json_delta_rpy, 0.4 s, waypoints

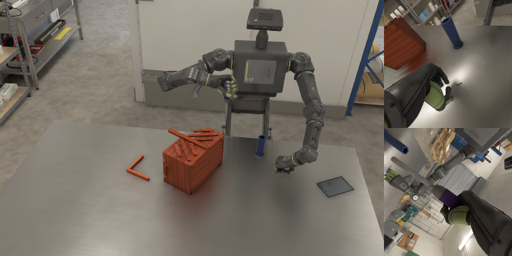R 470 -141 1170, 74 66 -13, -67 74 -9, 0, tips 35 63 103, 20 37 69, 6 36 68, -9 33 63, -22 37 55. L 541 115 780, -9 5 -99, 45 89 0, 0, tips 18 -36 106, 19 -58 108, 7 -43 74, -10 -40 66, -21 -39 60. Base. Camera 1960 -254 2090, -80 -5 -60, -7 100 1

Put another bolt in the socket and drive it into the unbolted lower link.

{"right": {"position": {"x": 0.3, "y": -0.8, "z": -0.2}, "rotation": {"roll": 0.6, "pitch": 0.7, "yaw": 0.1}, "thumb": {"thumb_x": -1.1, "thumb_y": 2.4, "thumb_z": -1.5}, "index": {"index_x": 1.6, "index_y": 7.0, "index_z": -11.0}, "middle": {"middle_x": 0.3, "middle_y": 8.0, "middle_z": -9.0}, "ring": {"ring_x": -0.9, "ring_y": 10.3, "ring_z": -11.6}, "little": {"little_x": 0.1, "little_y": 0.0, "little_z": 0.0}}, "left": {"position": {"x": -6.3, "y": 3.6, "z": -4.0}, "grip": 0.01, "thumb": {"thumb_x": 0.4, "thumb_y": -0.8, "thumb_z": 0.1}, "index": {"index_x": 0.0, "index_y": -0.2, "index_z": 0.1}, "middle": {"middle_x": 0.0, "middle_y": 0.0, "middle_z": 0.1}, "ring": {"ring_x": -0.1, "ring_y": -0.1, "ring_z": -0.5}, "little": {"little_x": 0.2, "little_y": 0.1, "little_z": 0.0}}, "base": {"forward": 0.0, "left": 0.3, "turn_left": 0.0}}
